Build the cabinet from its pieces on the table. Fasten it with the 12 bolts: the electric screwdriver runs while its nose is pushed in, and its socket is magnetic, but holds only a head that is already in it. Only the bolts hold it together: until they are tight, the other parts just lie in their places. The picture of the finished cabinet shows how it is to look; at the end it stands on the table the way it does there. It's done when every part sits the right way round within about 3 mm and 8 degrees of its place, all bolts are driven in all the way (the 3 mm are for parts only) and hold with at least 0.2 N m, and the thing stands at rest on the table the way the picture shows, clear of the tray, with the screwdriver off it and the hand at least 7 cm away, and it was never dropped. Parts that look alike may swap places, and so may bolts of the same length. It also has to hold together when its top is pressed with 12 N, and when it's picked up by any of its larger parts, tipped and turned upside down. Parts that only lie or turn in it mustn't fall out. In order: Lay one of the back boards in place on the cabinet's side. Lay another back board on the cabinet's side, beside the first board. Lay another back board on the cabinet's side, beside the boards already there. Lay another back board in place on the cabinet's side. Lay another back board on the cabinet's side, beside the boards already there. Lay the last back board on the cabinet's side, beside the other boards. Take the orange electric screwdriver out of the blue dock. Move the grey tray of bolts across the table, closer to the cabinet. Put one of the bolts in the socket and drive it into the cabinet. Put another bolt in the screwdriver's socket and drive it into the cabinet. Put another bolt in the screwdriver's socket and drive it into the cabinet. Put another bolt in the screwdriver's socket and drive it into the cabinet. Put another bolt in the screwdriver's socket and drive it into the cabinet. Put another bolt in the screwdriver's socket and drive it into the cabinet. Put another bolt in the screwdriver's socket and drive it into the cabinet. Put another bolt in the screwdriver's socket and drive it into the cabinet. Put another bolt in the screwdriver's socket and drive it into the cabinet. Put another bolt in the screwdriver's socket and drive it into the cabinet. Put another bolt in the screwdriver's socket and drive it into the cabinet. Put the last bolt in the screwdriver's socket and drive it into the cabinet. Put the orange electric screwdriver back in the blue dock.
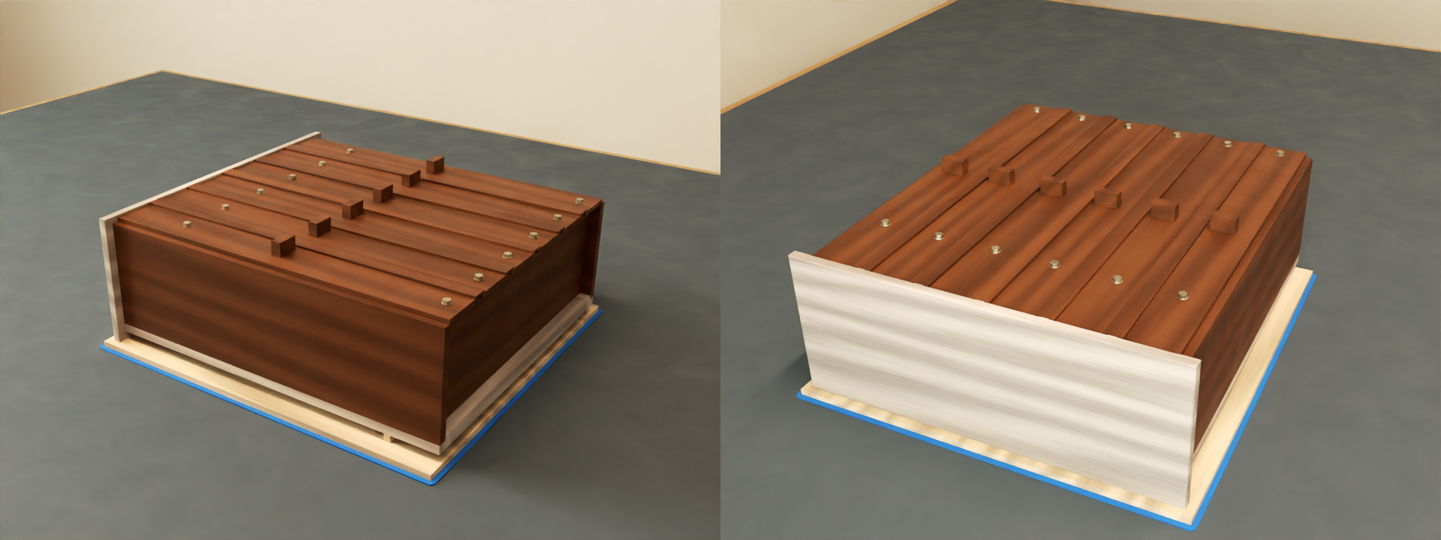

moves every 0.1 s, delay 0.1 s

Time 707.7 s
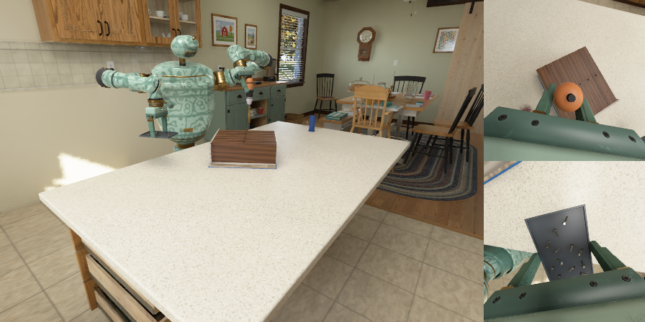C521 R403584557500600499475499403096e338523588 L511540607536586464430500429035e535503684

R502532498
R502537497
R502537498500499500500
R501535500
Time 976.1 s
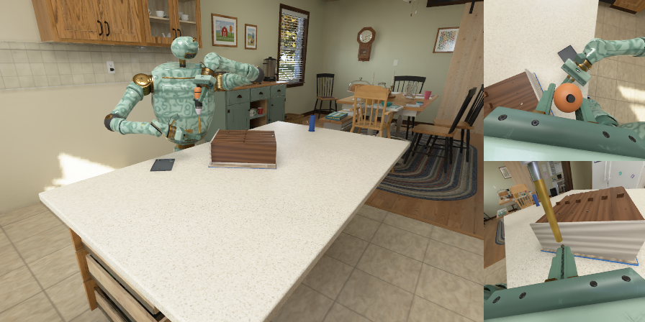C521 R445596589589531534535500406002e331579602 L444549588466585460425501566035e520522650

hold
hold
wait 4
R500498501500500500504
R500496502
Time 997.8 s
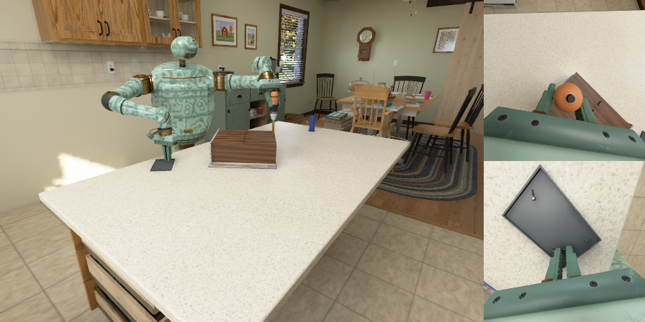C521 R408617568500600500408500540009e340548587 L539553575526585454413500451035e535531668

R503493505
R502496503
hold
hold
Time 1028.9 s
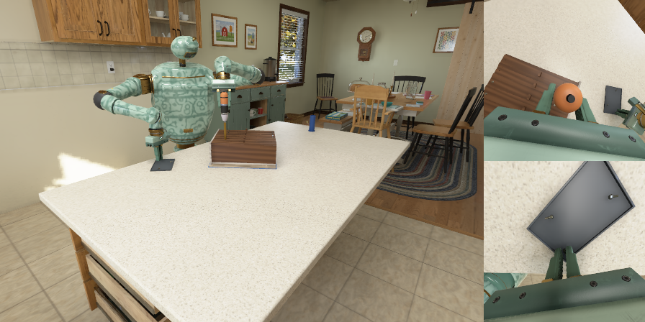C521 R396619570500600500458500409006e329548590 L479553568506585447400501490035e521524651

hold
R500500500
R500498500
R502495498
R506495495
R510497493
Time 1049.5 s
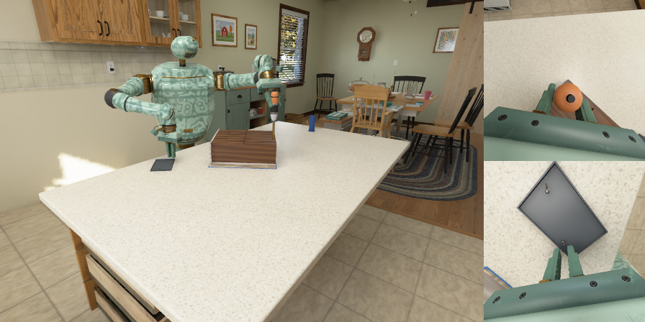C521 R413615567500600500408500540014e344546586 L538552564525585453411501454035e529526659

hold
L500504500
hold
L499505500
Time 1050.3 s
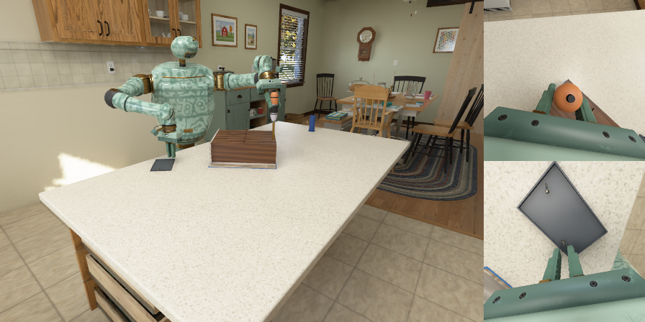C521 R413615567500600500408500540014e344546586 L538552564525585453411501454035e529527659

hold
hold
L500504499
L500505499
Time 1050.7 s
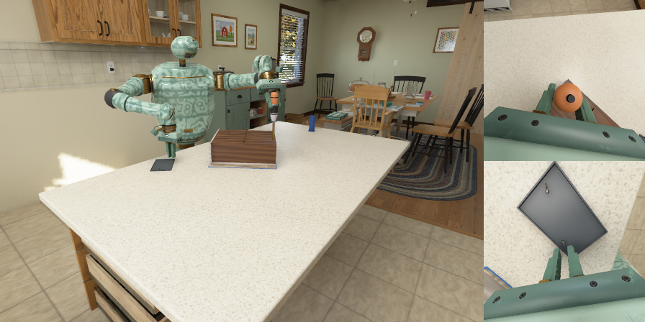C521 R413614567500600500408500540014e344546586 L538552564525585453411501454035e529527659

hold
hold
L500505500
hold
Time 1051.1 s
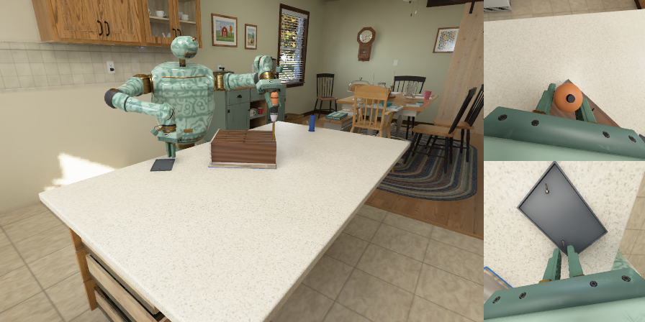C521 R413614567500600500408500540014e344546586 L538553564525585453411501454035e529527659

hold
hold
hold
L500505500
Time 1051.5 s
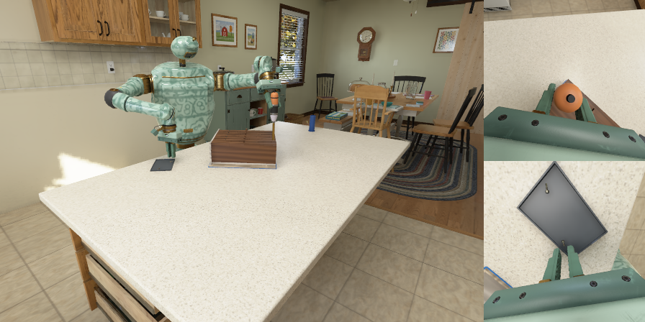C521 R413614567500600500408500540014e344546586 L538553564525585453411501454035e529527659

hold
hold
L500505499
hold
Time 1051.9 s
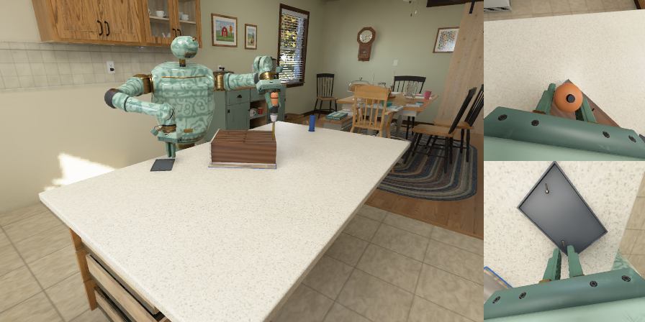C521 R413614567500600500408500540014e344546586 L538553564525585453411501454035e529527659

R500501499500500500503 L500505500
R499504497 L500506500
R498507496500500500497
R498508495
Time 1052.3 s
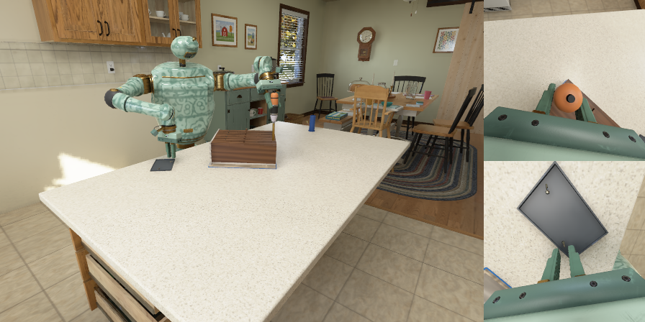C521 R412616566500600500408500540017e344547586 L538553564525585453411501454035e529527659

R499508496500501500496
R500508498
R500506499500500500500
R500503499
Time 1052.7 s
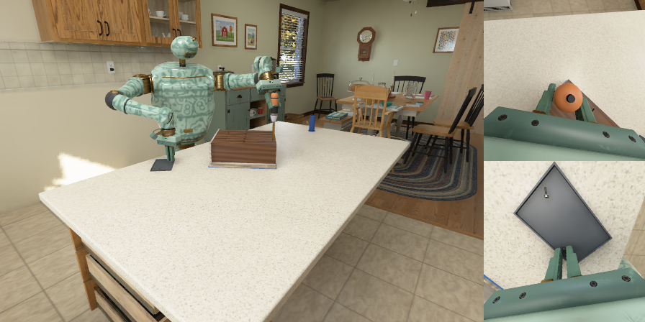C521 R412619565500600500409500540010e345548587 L538553564525585453411501454035e529527659

R500502500500500500497
hold
R500501500
R500499500
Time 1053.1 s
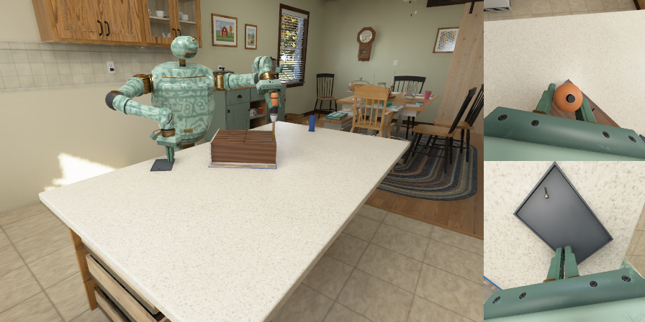C521 R412619564500600500408500540005e345548587 L538553564525585453411501454035e529527659

R500497500501496500500
R499496500500487500500
R500501500500502500500
hold
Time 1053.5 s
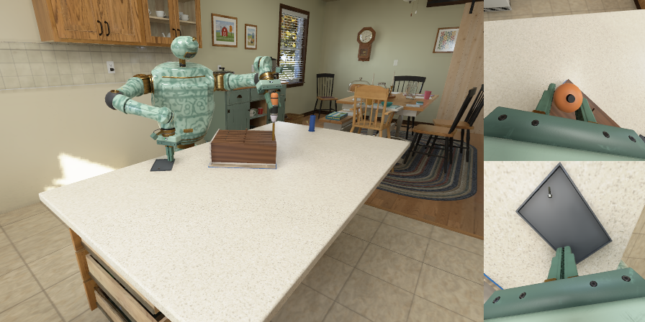C521 R412618564500600500405500532003e345548586 L538553564525585453411501454035e529527659

hold
hold
hold
hold
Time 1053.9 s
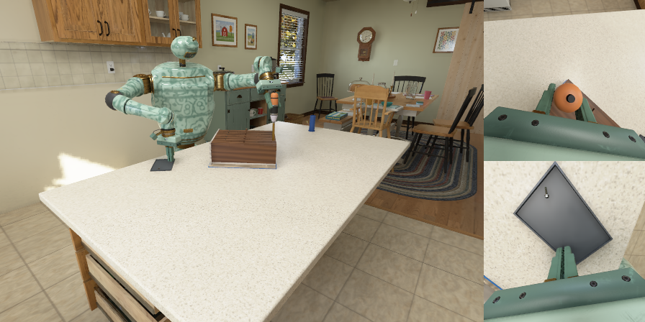C521 R412619564500600501408500540003e345548586 L538553564525585453411501454035e529527659

hold
hold
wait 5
R500500500500499500507
R500499500500496500500
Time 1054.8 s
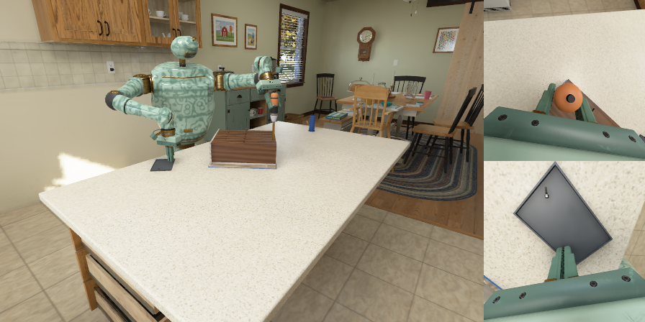C521 R412619564500600500408500540006e345548586 L538553564525585453411501454035e529527659

R499497501500492500500
R498494503499486500500
R497493504499481500500
R497494505500479501500
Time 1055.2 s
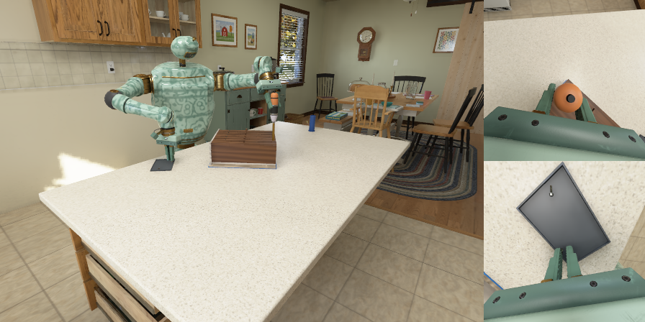C521 R411617565500600500403500524010e343546586 L538553564525585453411501454035e529527659

R497494504500481501503
R498495503500486500500
R499497502500491500500
hold
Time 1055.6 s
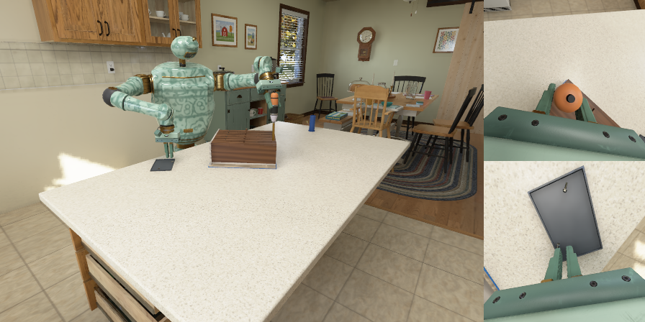C521 R410615567500600499400500500010e342543586 L538553564525585453411501454035e529527659

hold
hold
hold
hold
hold
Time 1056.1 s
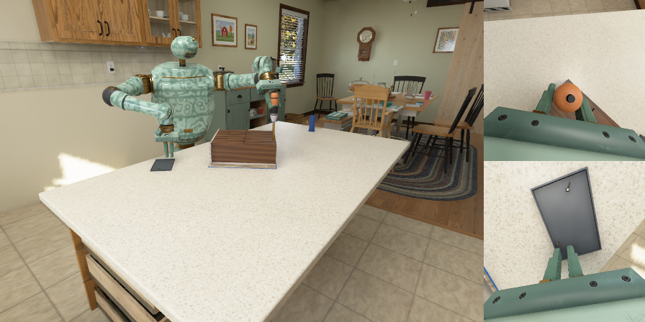C521 R410615567499600499400499498013e342543586 L538553564525585453411501454035e529527659

hold
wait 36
R500499498500496500500
R499499496500491500500
R499498492500483500500
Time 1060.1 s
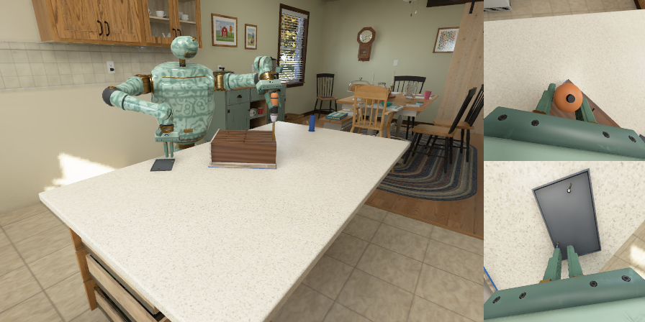C521 R410614566499600499400499491013e342543586 L538553564525585453411501454035e529527659

R497497488501474500500
R496497485501466500500
R495497483500461500500
R495496482500459500500
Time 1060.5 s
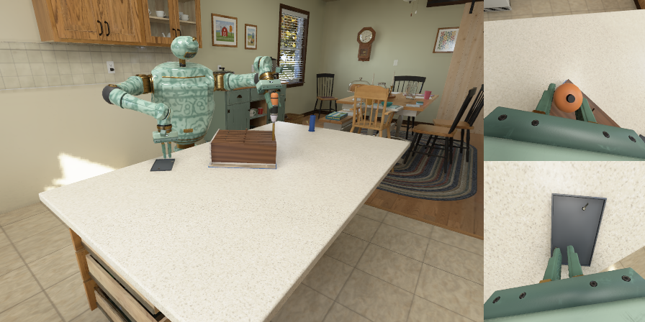C521 R408613560500600500415500447013e343540586 L538553564525585453411501454035e529527659

R495495481500457500500
R495496481500457500500
R495496482500458500500
R495496482500458500500
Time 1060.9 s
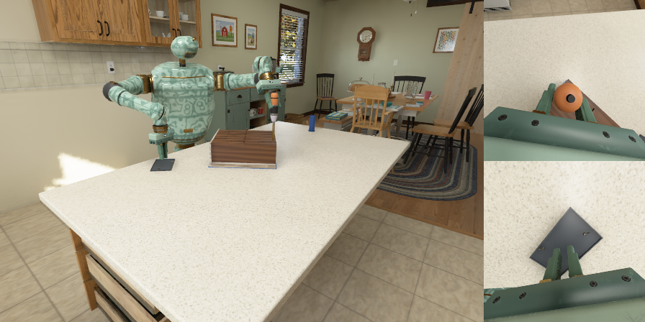C521 R406611552500600500464500407013e345537585 L538553564525585453411501454035e529527659

R494497481499458500500
R494497481499457500500
R495497481500457500500
R496498483500458500500
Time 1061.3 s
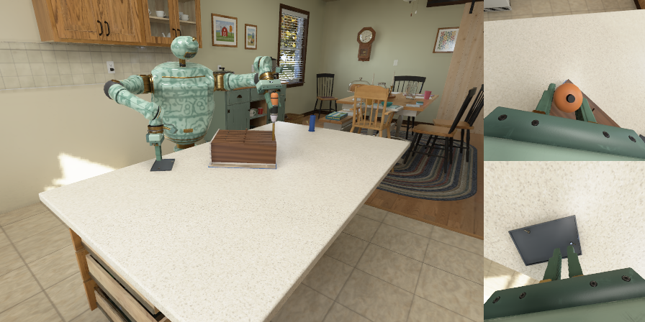C521 R403610544500600500526500404013e347535585 L538553564525585453411501454035e529527659

R496501485500458500500
R497505489500460500500
R499510494500463500500
R500510498500470500500
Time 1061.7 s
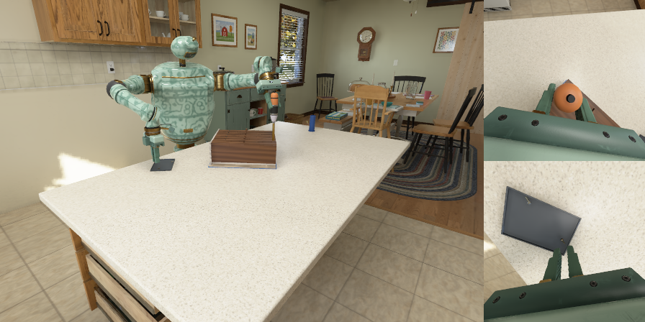C521 R402612540500600500576500435013e350536585 L538553564525585453411501454035e529527659

R500508499500481500500
R500504500500490500500
R500502500500496500500
R500500500
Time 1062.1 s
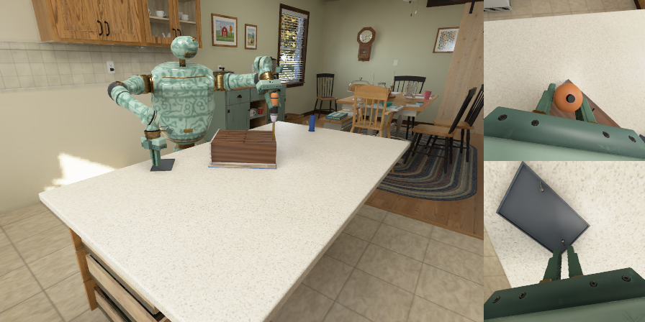C521 R402614539501600500587500451013e350537585 L538553564525585453411501455035e529527659

hold
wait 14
R501501501500500500503
R502503503
R503506505500501501497
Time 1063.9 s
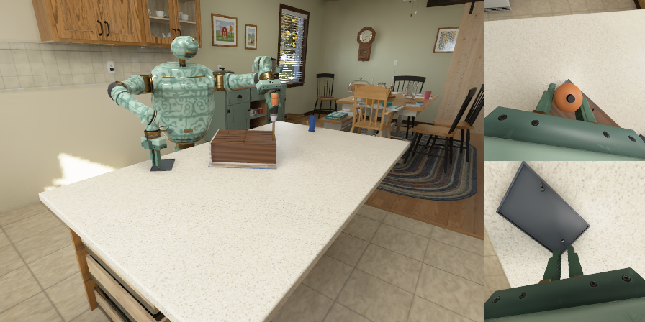C521 R402615540501600500587500451016e350537585 L538553564525585453411501455035e529527659

R504510507
R504511507
R502509504500501500497
R501506501
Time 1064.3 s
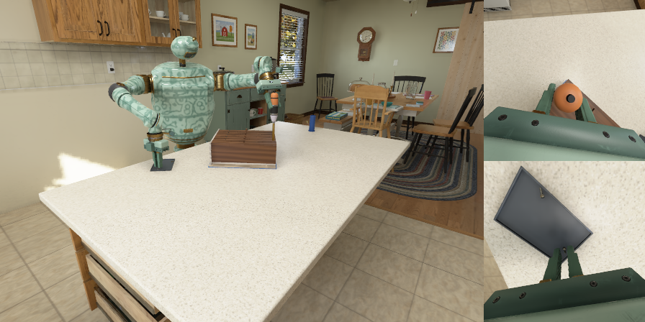C521 R403619542500600500586500450010e351539585 L538553564525585453411501455035e529527659

R501505500
R500503500
hold
hold
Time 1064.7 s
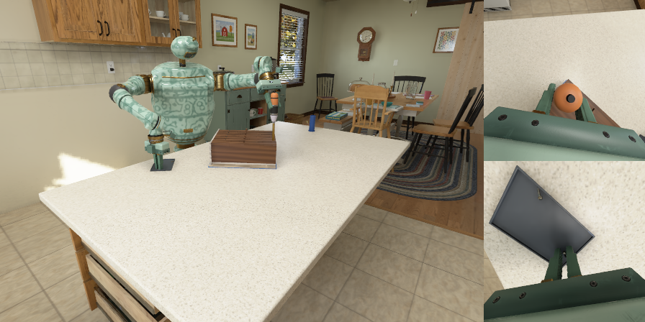C521 R403620542500600500586500449010e351540585 L538553564525585453411501455035e529527659

R500501500500500500497
hold
R500500500
R500498500
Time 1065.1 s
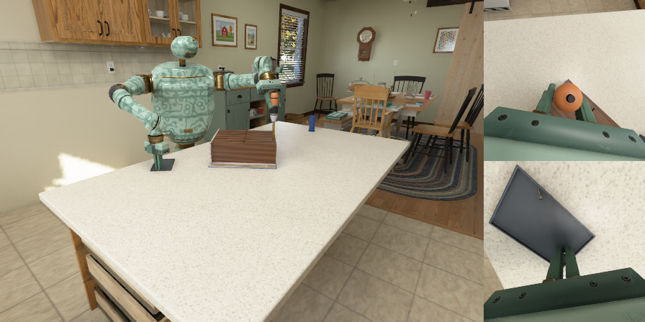C521 R403620543500600500586500449006e351540585 L538553564525585453411501455035e529527659

R500496500
R500495504
R499496510
R499499511
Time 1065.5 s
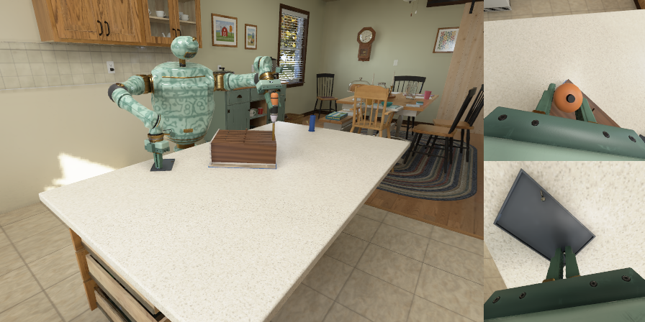C521 R403619545500600500586500449006e349539585 L538553564525585453411501455035e529527659

R500502508
R501505504
R501505502
R500503500
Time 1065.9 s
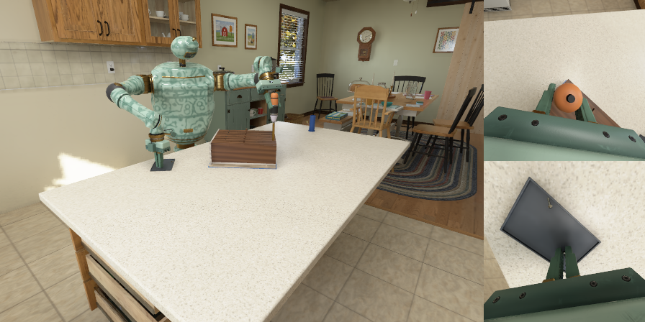C521 R403620547500600500586500449006e348539585 L538553564525585453411501455035e529527659

R500501500500500500503
hold
hold
R500498500
R500495500
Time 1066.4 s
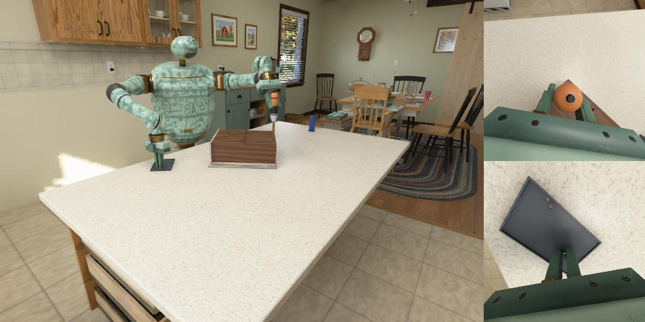C521 R403620547500600500586500449009e348539585 L538553564525585453411501455035e529527659

R499491497
R497488494
R496488492
R496491493
